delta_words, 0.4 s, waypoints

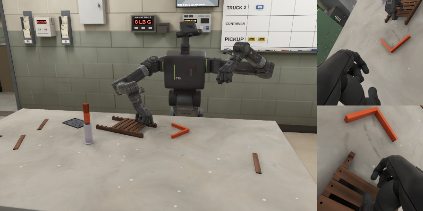R -94 590 1439, -19 98 8, 87 21 -45, 18, tips 17 23 107, 17 68 108, 6 44 69, -10 40 62, -21 40 56. L 363 365 1482, 0 100 0, 82 0 58, 18, tips 17 -24 106, 17 -70 107, 6 -44 74, -10 -40 66, -21 -39 59. Base. Camera 618, 0 31 95, 100 1 0

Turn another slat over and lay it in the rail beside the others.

R left 1 up 14 tipaway 0 close 2t500502500i500500500m500500505r500500504l500500504 L right 0 close 1t500499500i500500500m500500500r500500500l499500500 B500500500
